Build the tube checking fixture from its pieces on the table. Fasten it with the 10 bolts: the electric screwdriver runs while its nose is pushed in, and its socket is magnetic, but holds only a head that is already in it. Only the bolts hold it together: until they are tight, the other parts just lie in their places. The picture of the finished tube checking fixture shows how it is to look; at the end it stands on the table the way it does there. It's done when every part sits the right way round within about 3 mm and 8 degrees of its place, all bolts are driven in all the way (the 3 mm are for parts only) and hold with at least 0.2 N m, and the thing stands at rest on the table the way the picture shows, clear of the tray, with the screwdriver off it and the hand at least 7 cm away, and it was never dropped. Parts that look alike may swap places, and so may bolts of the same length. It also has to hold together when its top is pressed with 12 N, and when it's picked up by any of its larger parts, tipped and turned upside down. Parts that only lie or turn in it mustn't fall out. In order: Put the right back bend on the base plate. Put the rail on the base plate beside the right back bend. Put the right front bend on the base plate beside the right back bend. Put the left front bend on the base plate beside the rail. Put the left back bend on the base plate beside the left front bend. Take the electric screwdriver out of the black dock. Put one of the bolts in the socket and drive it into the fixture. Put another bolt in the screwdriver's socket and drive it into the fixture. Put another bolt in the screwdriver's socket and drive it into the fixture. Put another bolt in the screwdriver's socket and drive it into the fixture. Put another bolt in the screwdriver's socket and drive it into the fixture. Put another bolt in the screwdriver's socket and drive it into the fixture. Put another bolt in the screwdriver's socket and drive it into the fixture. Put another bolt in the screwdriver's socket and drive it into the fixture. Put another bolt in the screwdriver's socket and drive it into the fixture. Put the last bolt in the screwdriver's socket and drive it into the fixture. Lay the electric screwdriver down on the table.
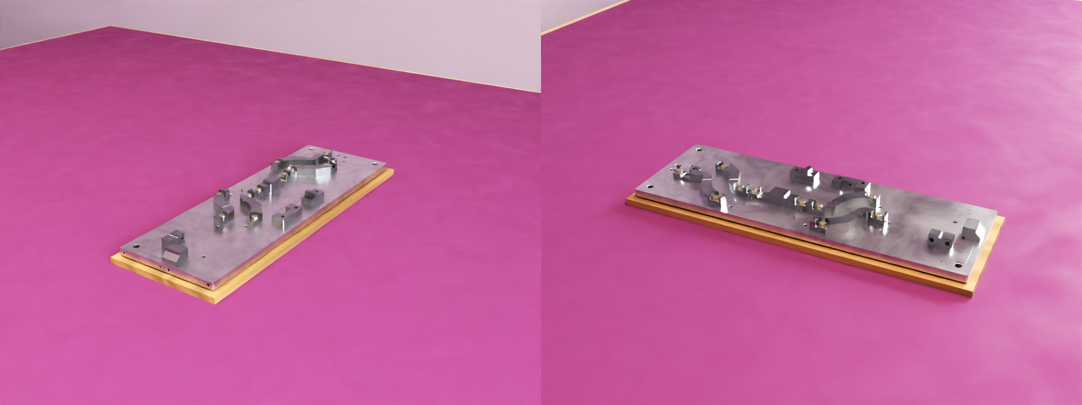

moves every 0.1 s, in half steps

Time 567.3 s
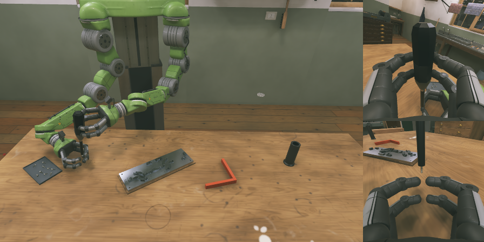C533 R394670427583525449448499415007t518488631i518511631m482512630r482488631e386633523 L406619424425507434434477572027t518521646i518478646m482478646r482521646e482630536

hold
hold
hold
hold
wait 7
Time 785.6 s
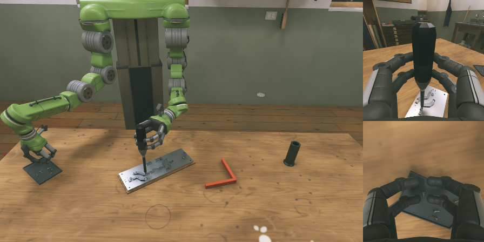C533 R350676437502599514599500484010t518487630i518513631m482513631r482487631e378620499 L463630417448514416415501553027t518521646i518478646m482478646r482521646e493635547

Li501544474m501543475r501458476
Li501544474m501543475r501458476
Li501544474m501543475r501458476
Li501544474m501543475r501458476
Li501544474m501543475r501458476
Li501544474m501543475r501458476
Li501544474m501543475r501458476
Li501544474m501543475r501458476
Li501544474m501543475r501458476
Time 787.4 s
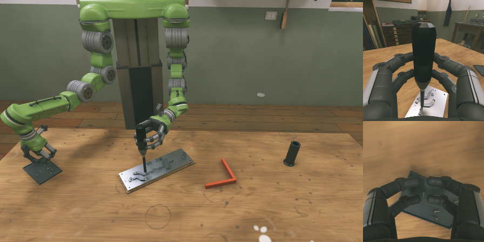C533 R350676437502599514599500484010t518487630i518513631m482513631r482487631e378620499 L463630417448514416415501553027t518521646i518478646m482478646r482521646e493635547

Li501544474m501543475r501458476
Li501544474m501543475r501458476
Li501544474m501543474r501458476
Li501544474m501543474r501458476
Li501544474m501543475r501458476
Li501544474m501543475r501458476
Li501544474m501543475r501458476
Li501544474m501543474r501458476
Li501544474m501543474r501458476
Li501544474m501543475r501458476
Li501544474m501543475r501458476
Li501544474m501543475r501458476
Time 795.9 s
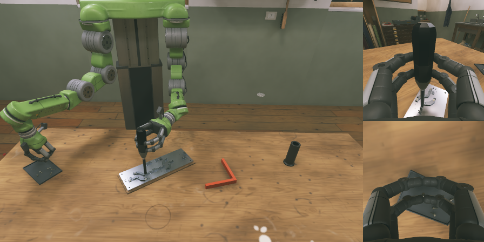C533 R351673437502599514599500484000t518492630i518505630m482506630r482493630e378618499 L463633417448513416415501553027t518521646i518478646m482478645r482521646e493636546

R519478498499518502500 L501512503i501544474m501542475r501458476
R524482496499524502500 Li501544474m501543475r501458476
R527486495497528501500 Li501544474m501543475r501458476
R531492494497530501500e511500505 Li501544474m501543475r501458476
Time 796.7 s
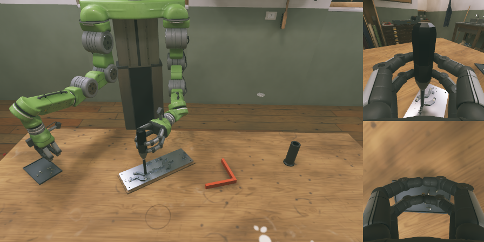C533 R362669434504599510582502443000t518492630i518505630m482506630r482493630e383615502 L463634417448513416415501553027t518521646i518478646m482478645r482521646e493637546

R533500495497534501500 Li501544474m501542475r501458476
R533500495497536501500 L501510503i501544474m501542475r501458476
R533500495497536501500 Li501544474m501542475r501458476
R534500493497536501500 Li501544474m501542475r501458476
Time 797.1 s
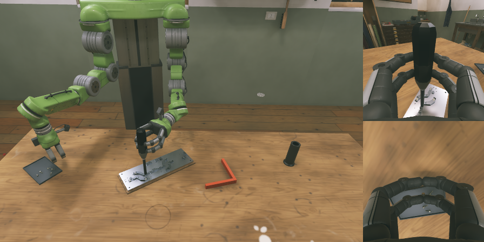C533 R368669432505600507565502424000t518492630i518505630m482506630r482493630e386615504 L463634417448513416415501553027t518521646i518478646m482478645r482521646e493637546

R533500495500536500500 Li501544474r501458476
R534498493498534499500 Li501544474r501458476
R534498493498534499500e509506504 Li501544474r501458476
R533500495498536499500 L503508503i501544474r501458476
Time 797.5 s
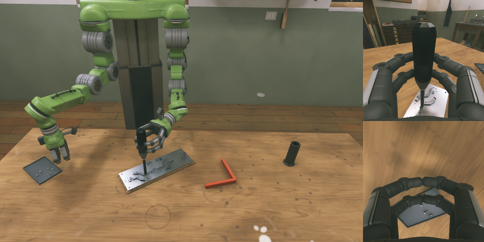C533 R375669430506600504542501409000t518492630i518505630m482506630r482493630e388614505 L463634417448513416415501553027t518521646i518478646m482478645r482521646e493637546

R533500495498536499500e510508502 Lr501458476
R532498493498536499500 L501508503e500496500
R532498493500534500500e509510500
R532498493498534499500 Le500498500
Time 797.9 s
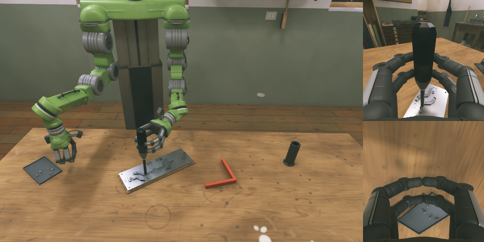C533 R381669428507600502516500401000t518492630i518505630m482506630r482493630e390615505 L463634417448513416415501553027t518521646i518478646m482478645r482521646e493638546

R534500493498536499500
R532496493498536499500e508504502 L499508502t500471486
R533498495499534497500 Le500500500
R533498495499536497500e508506502 L501508503
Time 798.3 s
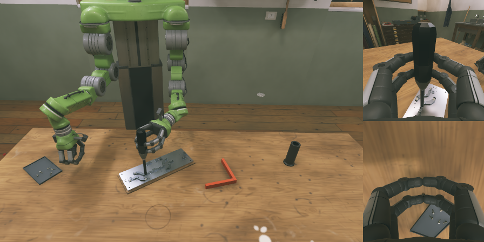C533 R388669427508600499489500401000t518492630i518505630m482506630r482493630e392616506 L463634417448513416415501553027t518521646i518478646m482478645r482521646e493638546

R532498493499536497500
R533504495499534497500e508510502 L501510503
R531502494499532497500 L502508501e500496500
R528512497499528497500e508514502 Lt500469485i500542476m500540477r500457474
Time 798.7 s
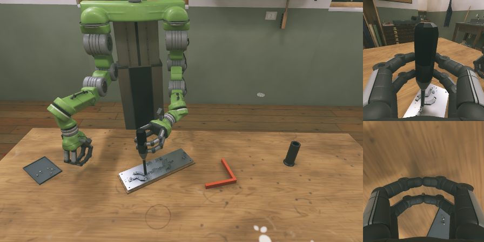C533 R394669426509600496463500407000t518492630i518505630m482506630r482493630e394617506 L464634417448513415415501552027t518523647i518480644m482480644r482523647e493638547

R521518497499524497500 Li500540478m500539479r500455473e500496500
R516526499501520498500
R512524497498514499500 Li500541477
R508528502498508499500 Lm500540477
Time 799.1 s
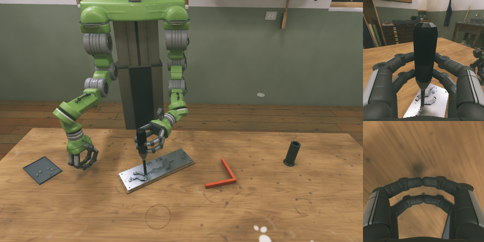C533 R398674425510599495450500414000t518492630i518505630m482506630r482493630e395619507 L463634417448513416415501553027t518522647i518479645m482479645r482522646e493637547

R505524502
R502520501
R502516501500500500500
R500508500
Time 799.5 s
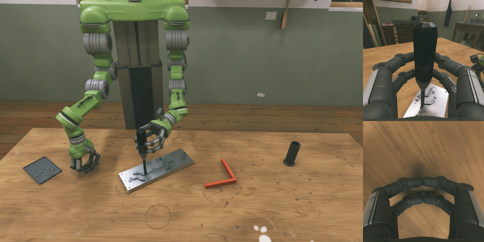C533 R398679425510599494449500414000t518492630i518505630m482506630r482493630e395621507 L464634417448513416415501553027t518522647i518479645m482479645r482522646e493637546

Lm500540478
hold
R502500501m500497498r500503498
Rt500499500i500501499m500500499r500501499
Rt500496501i500506500m500505500r500496500
Rt500495501i500508501m500507501r500494501
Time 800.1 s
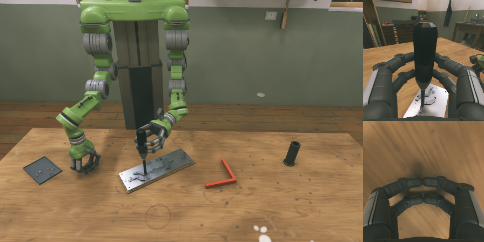C533 R399679425510599494449500414000t518491630i518507630m482507630r482493630e395622507 L464634417448513416415501553027t518522647i518479645m482479645r482522646e493637546

Ri500507501m500507501r500494501
Rt500497500
Rm500502500
Lr500456473
Lt500468484
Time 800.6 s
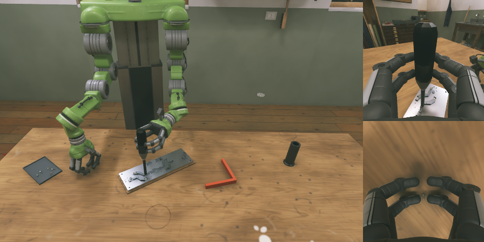C533 R399679425510599494449500414011t518486630i518513631m482514631r482487631e395622507 L464634417448513416415501553027t518522647i518479645m482479645r482522646e493637546

hold
hold
Lt500469484
hold
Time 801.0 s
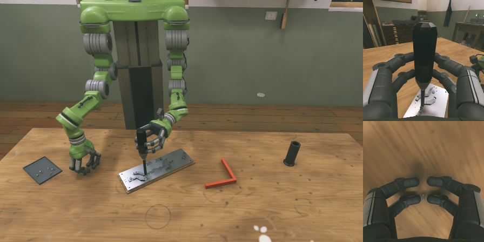C533 R399679425510599494449500414011t518486630i518513631m482514631r482487631e395622507 L464634417448513416415501553027t518522646i518479645m482479645r482522646e493637546

hold
hold
hold
hold
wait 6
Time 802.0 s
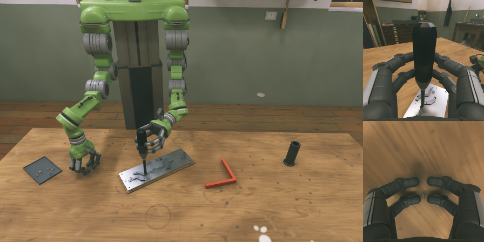C533 R399679425510599494449500414011t518486630i518513631m482514631r482487631e395622507 L464634417448513416415501553027t518521646i518478645m482479645r482522646e493637546

hold
hold
hold
hold
hold
Lr500456473
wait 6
Lm500540479
hold
hold
Lm500541478
hold
